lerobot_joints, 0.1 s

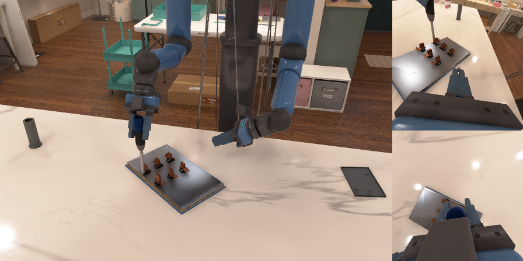R joints 2 -5 109 1 -72 -1, 521 -224 175, 52 1 -85, 0 -100 -1, 35. L joints -4 -5 80 63 -79 79, 381 -2 99, 1 -88 -48, -100 -1 0, 3. Torso joints 785. Camera 1369 166 747, -83 -20 -52, -24 97 0
{"right_j1.pos": 1.7, "right_j2.pos": -4.8, "right_j3.pos": 108.8, "right_j4.pos": 1.3, "right_j5.pos": -72.4, "right_j6.pos": -1.4, "right_grip.pos": 37, "left_j1.pos": -4.4, "left_j2.pos": -5.2, "left_j3.pos": 80.1, "left_j4.pos": 63.1, "left_j5.pos": -79.0, "left_j6.pos": 78.5, "left_grip.pos": 3, "t1.pos": 785.1}

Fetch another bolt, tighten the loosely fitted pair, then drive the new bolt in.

{"right_j1.pos": 1.7, "right_j2.pos": -4.7, "right_j3.pos": 108.6, "right_j4.pos": 1.3, "right_j5.pos": -72.5, "right_j6.pos": -1.4, "right_grip.pos": 0, "left_j1.pos": -4.4, "left_j2.pos": -5.2, "left_j3.pos": 80.1, "left_j4.pos": 63.1, "left_j5.pos": -79.0, "left_j6.pos": 78.5, "left_grip.pos": 6, "t1.pos": 785.0}
